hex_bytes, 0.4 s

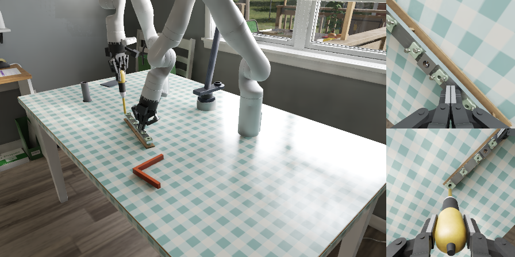R -326 359 1275, 0 100 -1, -29 -1 -96, 36. L -216 524 1094, -33 94 11, 88 35 -31, 0. Camera 1339, 0 44 90, 100 1 0

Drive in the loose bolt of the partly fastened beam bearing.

800800800800800800B0A800800800800800800FFE
